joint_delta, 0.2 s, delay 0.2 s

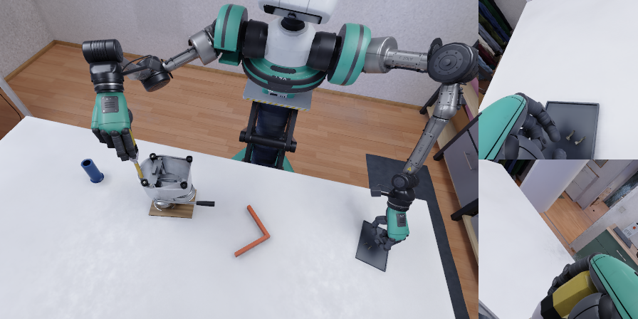R joints 67 48 -16 91 67 -90 -8, 591 -323 351, 16 4 -99, 89 43 16, 26, tips 15 23 124, 24 65 125, 7 64 125, -10 44 56, -22 42 51. L joints -40 138 -7 102 -2 -11 165, 515 412 33, 3 -19 -98, -92 -38 4, 2, tips 17 -35 106, 18 -59 108, 6 -43 74, -10 -40 66, -21 -39 60. Torso joints 228. Base. Camera 925 -1 851, -60 -9 -80, -22 97 5

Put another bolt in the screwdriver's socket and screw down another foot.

R500500500500500500500485t503528491i497484494m500490496r500500500l500500500 L460488540471495510471499t500500500i500501500m500500500r500500499l500500500 T501 B500500500
